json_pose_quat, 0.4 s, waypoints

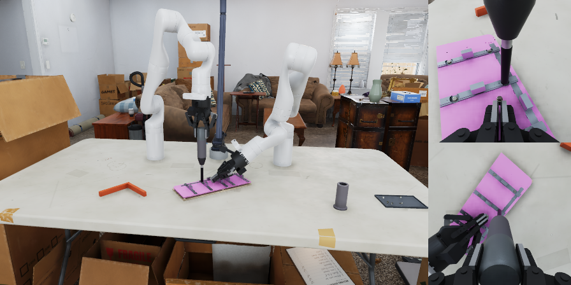R 389 -23 236, -1 0 -100, -26 -97 1, 37. L 379 36 39, 21 -76 -61, -97 -26 -1, 2. Camera 1583 190 542, -95 -13 -28, -13 99 0
{"right": {"position": [0.389, -0.023, 0.236], "rotation": [0.003, 0.991, -0.132, -0.004], "gripper": 0.037}, "left": {"position": [0.379, 0.036, 0.039], "rotation": [0.266, 0.711, -0.547, 0.351], "gripper": 0.002}}

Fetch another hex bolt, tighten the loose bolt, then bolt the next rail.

{"right": {"gripper": 0.000}, "left": {"position": [0.378, 0.035, 0.035], "rotation": [0.266, 0.712, -0.548, 0.348], "gripper": 0.000}}
